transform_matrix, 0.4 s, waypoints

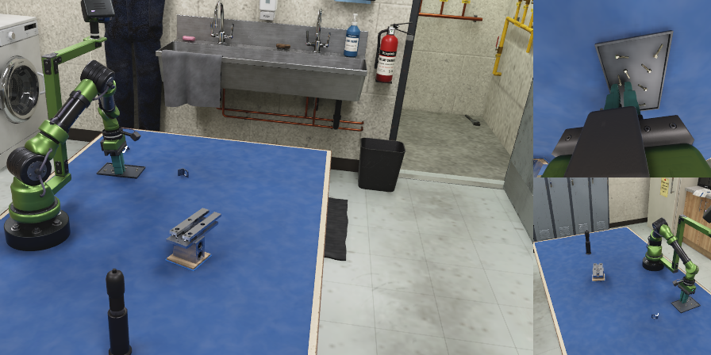R 62 445 18, 11 1 -99, -6 100 1, 11. Camera 770 -1210 832, -10 90 -42, 99 14 6
matrix: -0.992 -0.057 0.115 0.062 -0.056 0.998 0.013 0.445 -0.115 0.007 -0.993 0.018; gripper: 0.011

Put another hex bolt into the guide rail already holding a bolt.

matrix: -0.992 -0.057 0.114 0.062 -0.056 0.998 0.013 0.444 -0.115 0.006 -0.993 0.017; gripper: 0.000
